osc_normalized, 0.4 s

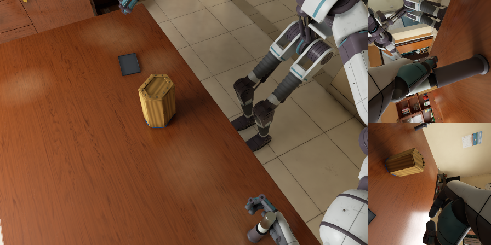R 720 -311 335, 62 -17 -76, 26 97 0, 1, tips 24 43 133, 27 74 135, 9 54 92. L 696 622 133, 66 -64 -39, 70 71 2, 0, tips 83 -118 99, 33 -101 130, 7 -105 137. Base. Camera 961 711 1008, -26 -49 -83, -89 46 1

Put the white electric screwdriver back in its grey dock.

[0.000, 0.000, 0.000, 0.000, 0.000, 0.000, 0.99, 0.000, 0.000, 0.000, 0.000, 0.000, 0.000, 0.000, 0.000, 0.000, -0.173, 0.142, 0.012, 0.000, 0.000, 0.000, 1.00, -0.009, -0.012, -0.015, 0.000, 0.000, 0.000, 0.000, 0.000, 0.000, 0.002, 0.000, -0.001]
